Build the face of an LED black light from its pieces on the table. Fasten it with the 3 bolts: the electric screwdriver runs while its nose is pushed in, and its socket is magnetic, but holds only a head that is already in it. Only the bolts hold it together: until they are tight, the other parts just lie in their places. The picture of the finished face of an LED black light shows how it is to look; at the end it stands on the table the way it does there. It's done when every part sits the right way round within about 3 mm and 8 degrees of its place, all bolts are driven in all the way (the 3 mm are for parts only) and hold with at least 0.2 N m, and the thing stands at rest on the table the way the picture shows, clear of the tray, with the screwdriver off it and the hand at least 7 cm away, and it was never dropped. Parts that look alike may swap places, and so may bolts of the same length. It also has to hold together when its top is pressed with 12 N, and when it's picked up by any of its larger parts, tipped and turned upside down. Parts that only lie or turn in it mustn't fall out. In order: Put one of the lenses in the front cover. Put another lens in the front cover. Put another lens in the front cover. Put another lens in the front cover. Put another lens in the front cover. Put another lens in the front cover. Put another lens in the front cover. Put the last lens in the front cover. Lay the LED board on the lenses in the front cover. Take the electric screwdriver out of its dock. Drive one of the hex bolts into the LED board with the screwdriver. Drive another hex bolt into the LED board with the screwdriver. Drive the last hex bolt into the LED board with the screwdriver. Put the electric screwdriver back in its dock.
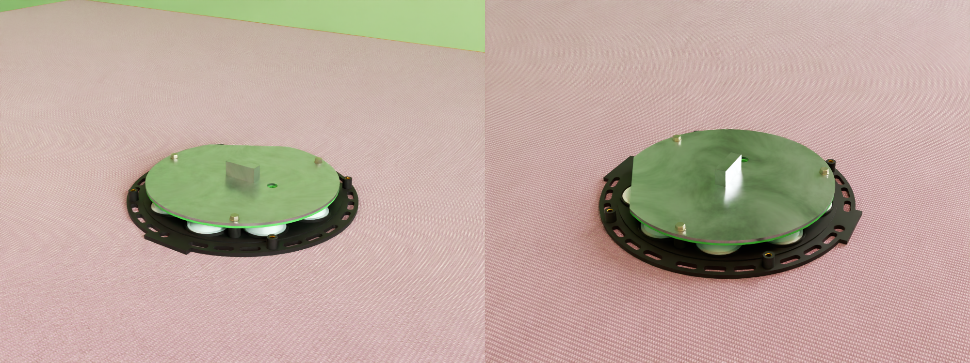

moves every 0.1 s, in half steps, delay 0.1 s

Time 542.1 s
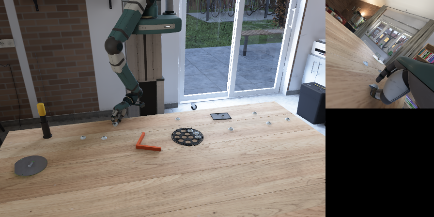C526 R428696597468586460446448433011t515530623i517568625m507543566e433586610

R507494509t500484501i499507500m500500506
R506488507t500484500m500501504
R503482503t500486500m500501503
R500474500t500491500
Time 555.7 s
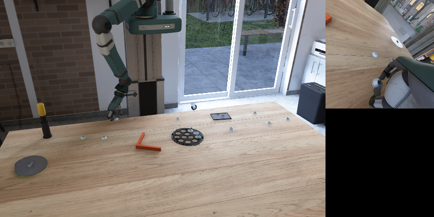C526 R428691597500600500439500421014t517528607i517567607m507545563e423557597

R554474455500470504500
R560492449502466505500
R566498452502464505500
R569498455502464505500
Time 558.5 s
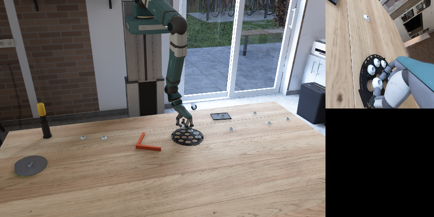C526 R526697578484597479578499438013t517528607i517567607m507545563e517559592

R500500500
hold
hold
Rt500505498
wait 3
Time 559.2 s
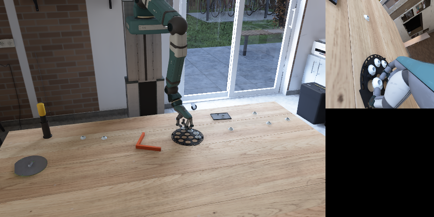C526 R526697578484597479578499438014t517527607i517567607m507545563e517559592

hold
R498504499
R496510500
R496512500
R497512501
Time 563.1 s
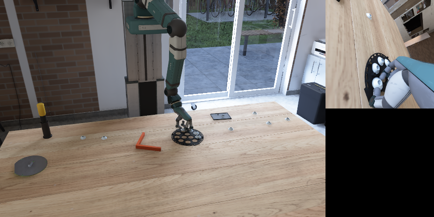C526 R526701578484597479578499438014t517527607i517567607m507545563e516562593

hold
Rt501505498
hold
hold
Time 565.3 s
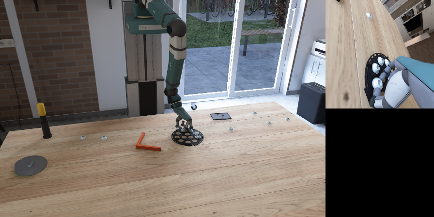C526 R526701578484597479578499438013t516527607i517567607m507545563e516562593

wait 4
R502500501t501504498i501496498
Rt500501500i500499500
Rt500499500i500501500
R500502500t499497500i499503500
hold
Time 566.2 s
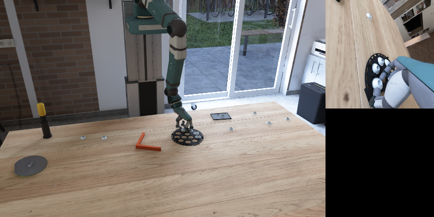C526 R526701578484597479578499438014t517527607i518567607m507545563e516562593

R500500500t500498500m500499505
R500494500t500495500i499504500m500498507
R500478500m500498508
R505460498500500500500m500500506
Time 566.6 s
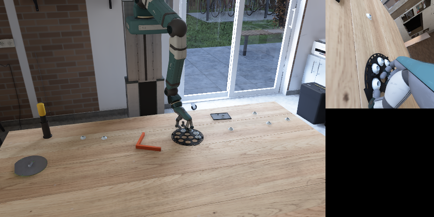C526 R526700578484597479578499438020t516523607i517571608m507543568e516562593

R525448493503498499500m500501504
R550448489504498495500i500501500m500501503
R575468486507498494500
R592490487509496493500
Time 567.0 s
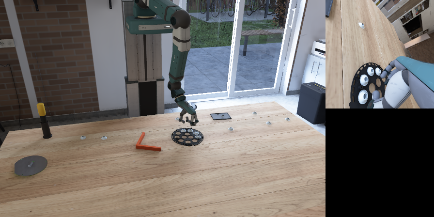C526 R534690577487597481579499438023t516520607i516573608m507544574e521552592

R601500488509496493500
R604502494509496493500
R605502503510496491500
R606502512509496493500
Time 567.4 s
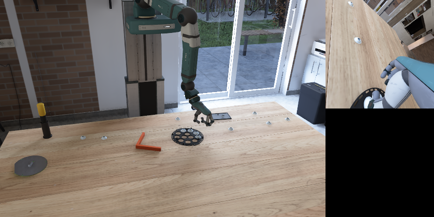C526 R556690574492599488581499441023t516520607i517574608m507544574e529549598

R603502517509496493500
R602498521509496493500
R602496526509496493500
R601502529509496495500
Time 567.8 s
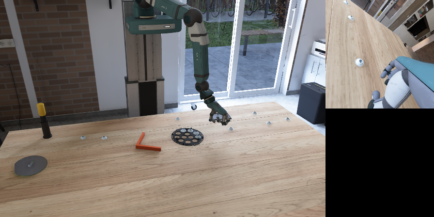C526 R578690578497600495582500443023t516520607i517574608m507544574e537551607

R583526529509498495500
R563544525506498496500
R534546517
R515536506501500498500
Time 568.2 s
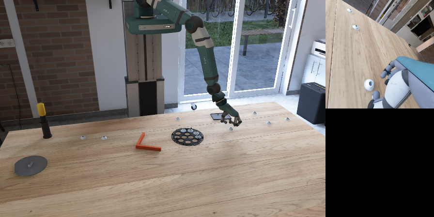C526 R594697583499600500583501445023t516520607i517574608m507544574e539564616

R504520502
hold
hold
hold
hold
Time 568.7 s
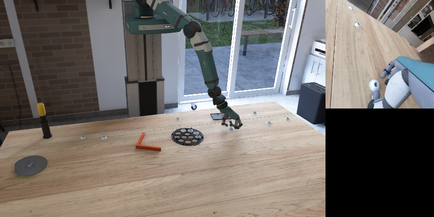C526 R595700584500600500583500444023t516520607i517574608m507544574e538568617

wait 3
R502508501
R502518501
R501518503
R501512503
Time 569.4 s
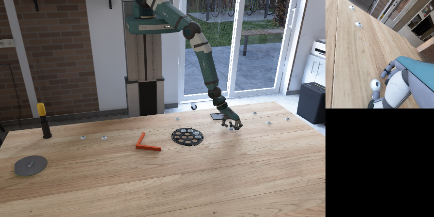C526 R595702584500600500583500444023t516520607i517574608m507544574e537570618

R502506501
hold
hold
Rt501502500i500498501
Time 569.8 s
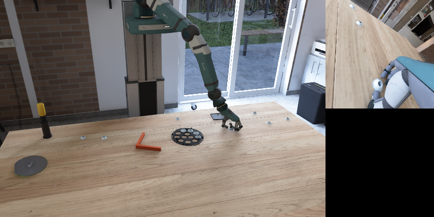C526 R596703584500600500583500444023t516520607i517573607m507544574e536573619

Ri500498500
Rt501505499i501496499m500500497
Rt501506498i501495498
R498502499m500500497
Rt500504499i500497499m500500497
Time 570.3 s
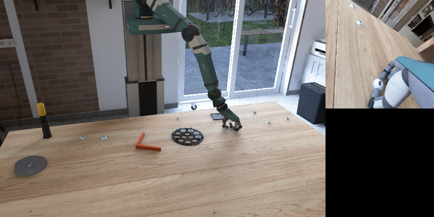C526 R595703584500600500583500444015t517526605i518568606m507544571e536573619

Rt500503500i500498500m500500497
Ri500497500m500500497
Rt500504500i500496500m500500497
R500498500t500504499m500500497
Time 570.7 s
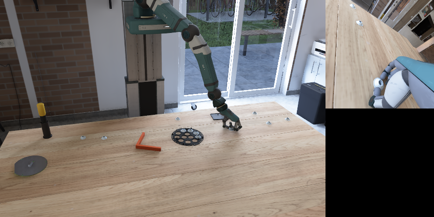C526 R596703584500600500583500444014t517527606i517568606m507544568e536573619

R502494501t501505499i501495499m500500497
R502490501m500500497
R500486500
R500484500t500506498i501495498m500501498
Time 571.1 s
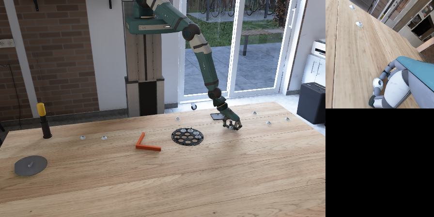C526 R596701584500600500583500444013t518527607i518567607m507544564e537570618

R500480500
R500478500
R500480500
R500488500
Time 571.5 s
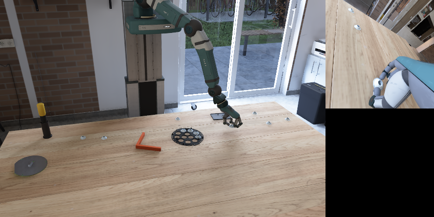C526 R596697584500600500583500444014t517527607i518567607m507545563e539565617

hold
R500498500
hold
hold
hold
R500500500500500500500
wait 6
R500496500
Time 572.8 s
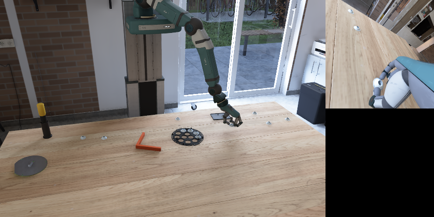C526 R596697584500600500583500444014t517527607i518567607m507545563e539564617

R496480498
R490466494
R468458484497502501500
R445460475495504502500
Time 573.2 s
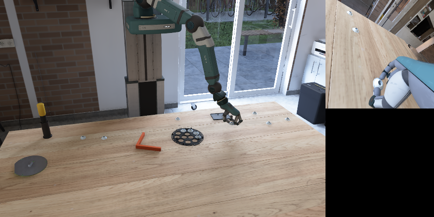C526 R594692583500600500583500444014t517527607i518567607m507545563e541556614

R425474466494506504500
R414492462493506506500
R408500466493506506500
R404500470493506506500
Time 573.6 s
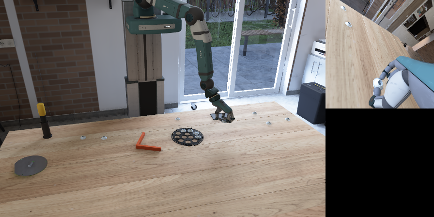C526 R578687576497600495581499441014t517527607i518567607m507545563e536549605

R401500471491506505500
R401500473491506505500
R399502481493508506500
R399502488493508506500
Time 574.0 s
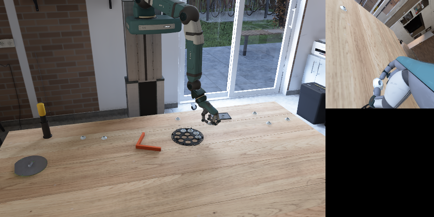C526 R557687570493599489578498437014t517527607i518567607m507545563e528547597

R397502491492506508500
R398500496492506508500
R398500505492508508500
R402506511494508508500
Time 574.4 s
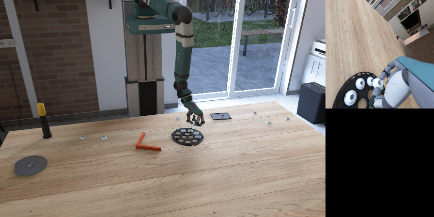C526 R538687569489598485575499434014t517527607i518567607m507545563e521547591

R417524511494506508500
R438540509495504507500
R464546504
R485542500
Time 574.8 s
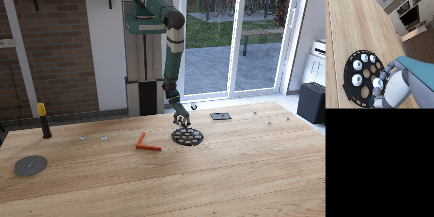C526 R520692572483597482572500431014t517528607i518567607m507545563e512553587

R496532500
R497522501
R498512499
R500504500
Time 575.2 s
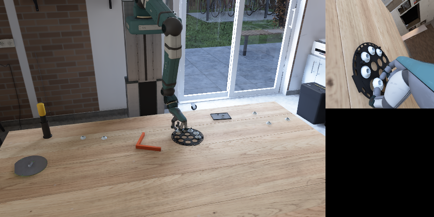C526 R518699572482597481572500430014t517528607i518567607m507545563e510561589

hold
Rt501506498i500495499
hold
hold
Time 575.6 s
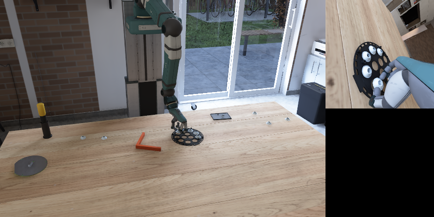C526 R518700572482597481572500430014t517528607i518567607m507545563e510561589

Ri501494498
hold
hold
hold
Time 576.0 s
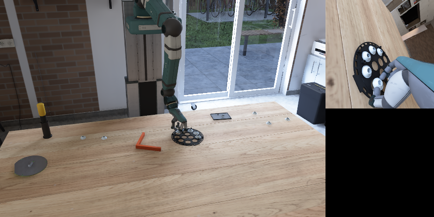C526 R518700572482597481572500430013t518528607i517567608m507545563e510561589

hold
hold
Rt500506497
hold
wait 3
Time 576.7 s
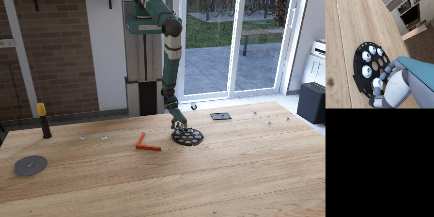C526 R518700572482597481572500430013t518528606i517567608m507545563e510561589

hold
hold
Rt500506498
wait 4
R498502499
R498504499498500499500
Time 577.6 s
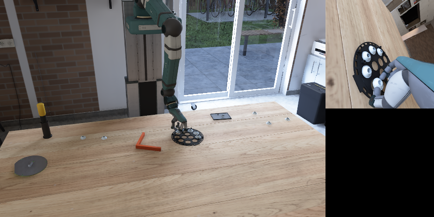C526 R518700572482597481572500430013t517528606i517567608m507545563e510561589

R500504500i501493497
R501502503
R501502503
R501504503
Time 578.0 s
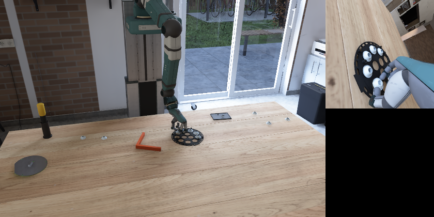C526 R518700572483597481572499430014t517528607i517567608m507545563e510562589

R501504503
hold
hold
hold
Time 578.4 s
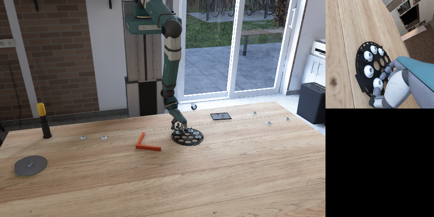C526 R519701573483597481572499430014t517528607i517567608m507545563e510562590

hold
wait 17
Rt500503499i501497498
Rt500501500i500499500
Rt500498500i500502500
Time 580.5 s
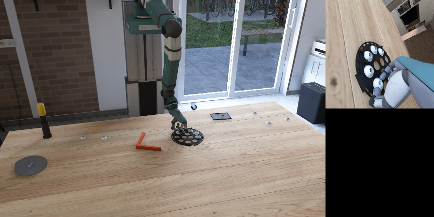C526 R518701573483597481572499430014t517528607i517567608m507545563e510562590

Rt500497500
Rm500500501
Rm500499505
R500488500m500498507
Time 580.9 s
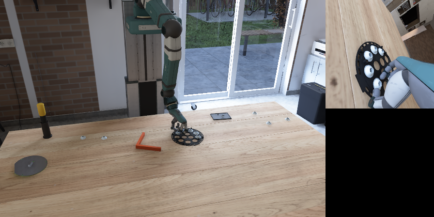C526 R518701573483597481572499430017t517525607i517569608m507545563e510562590

R500470500m500498508
R492450492500504500500t499496500i499504500m500500506
R478438480501510498500m500501504
R456446466503520497500
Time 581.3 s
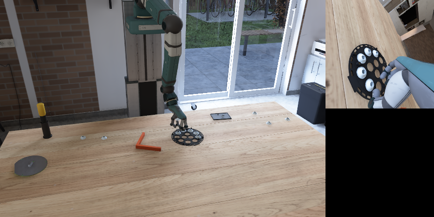C526 R517691571483597481569499428021t516522607i517572608m507543573e509553586

R434470457504528495500t500498500
R419490455504534495500
R411498458504536495500
R410498462502536494500m500500501
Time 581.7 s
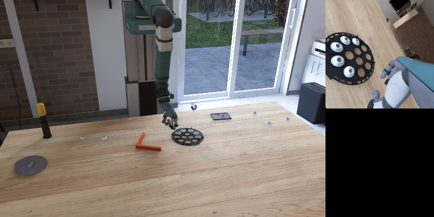C526 R501687562483598489550499413023t517520607i516573608m507544574e495548580

R407498463500536494500
R405500469502536494500
R402502476502536494500
R397500481500536494500
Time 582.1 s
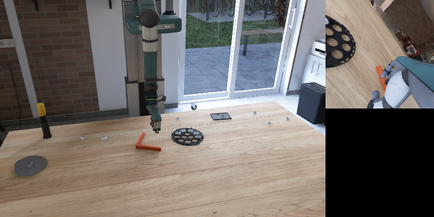C526 R484687556485599494528499404023t517520607i516573608m507544574e483548577

R395498486500536494500
R394498490500536494500
R395498493500536494500
R393500501500536494500
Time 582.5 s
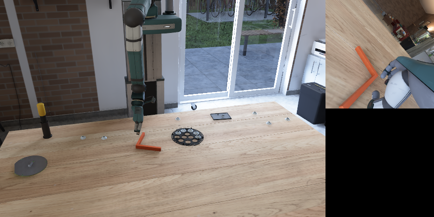C526 R462687554490599498501498400023t517520607i516573608m507544574e465547577

R394500510500536494500
R393500516500536494500
R392500520500536496500
R390504523500536496500
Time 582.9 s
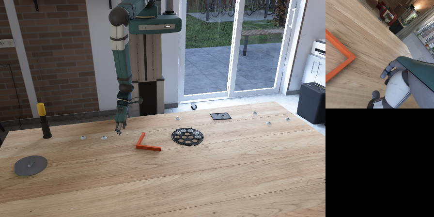C526 R440687556495600501473499404023t517520607i516573608m507544574e448547580

R393508527498536495500
R409522527498532495500
R428544526500524496500
R455552520501516498500
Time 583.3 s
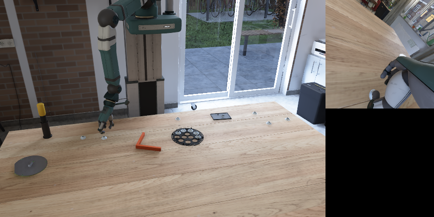C526 R420691561500600500450500413023t517520607i516573608m507544574e433549587

R478546510
R492532503
R497514501499500502500
hold
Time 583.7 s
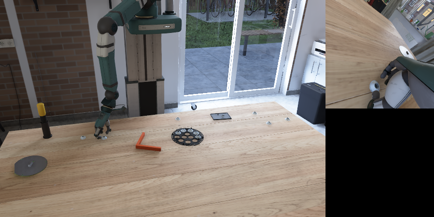C526 R416700563501600501446501416023t517520607i516573608m507544574e430559592

hold
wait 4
R500502500
R500512500
R500518500
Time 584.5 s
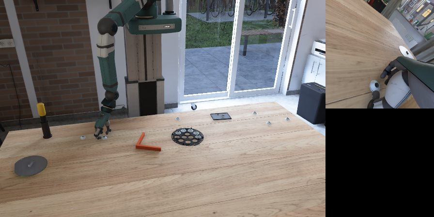C526 R416701563500600500446500416023t517520607i516573608m507544574e430560593

R499518502
R499512502
hold
R501504503
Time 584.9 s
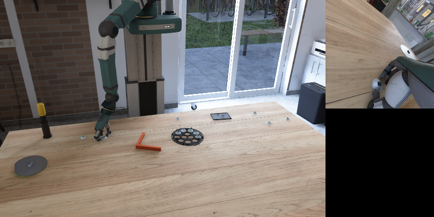C526 R416703563500600500446500416023t517520607i517573607m507544574e431563593

Rt500501499i500499500
Rt500504499i500497499m500500498
Rt500506499i500495499m500500497
Ri501495499m500500497
Rt500505500i500496500m500500497
Ri500497500m500500497
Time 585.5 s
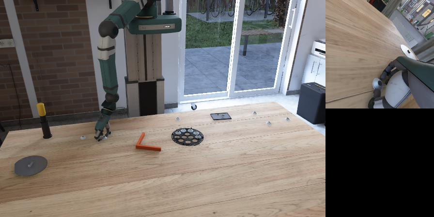C526 R416703563500600500446500416016t517525605i517568606m507544571e431563594

R500500500t501504500i500497500m500500497
R500498500t501504499i500497499m500500497
R500494500t501504499i501496499m500500497
R501490498t501505499i501495499m500500497
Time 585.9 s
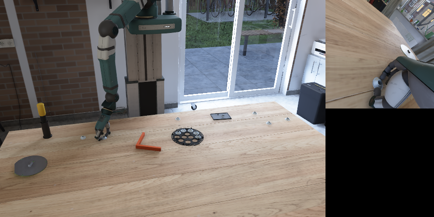C526 R416703563500600500446500416013t517527606i517567607m507544568e431562593

R501486498m500500497
R500480500t500505498m500500497
R500478500t500506498i501494498m500501498
R500480500m500501498
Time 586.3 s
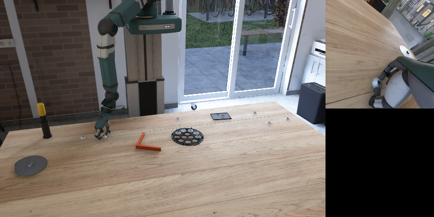C526 R416700563500600500446500416013t517527607i518567607m507544564e430560592

R500484500
R500492500
hold
hold
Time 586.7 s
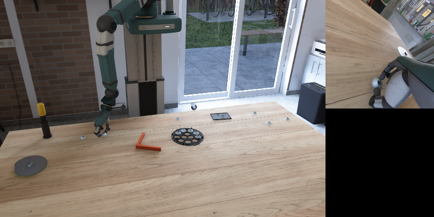C526 R416697563500600500446500416014t517527607i518567607m507545562e430556592

hold
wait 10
R503488499
R505468498500498500500
R519454486499492502500
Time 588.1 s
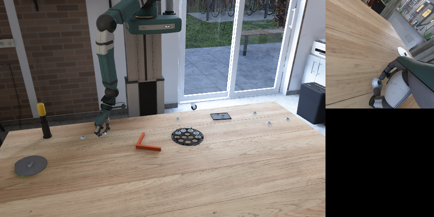C526 R416695563500600500446500416014t517527607i518567607m507545562e430555591

R539448473501484503500
R562460461503476503500
R584480451502468505500
R596494452501464507500
